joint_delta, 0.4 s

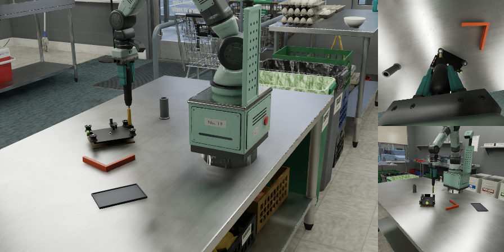R joints -27 24 -22 119 14 39 1, 400 36 248, 0 0 -100, 7 100 0, 34. Camera -629 1469 713, 44 -83 -35, -88 -47 -2

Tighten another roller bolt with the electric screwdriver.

R501501504516504483498490
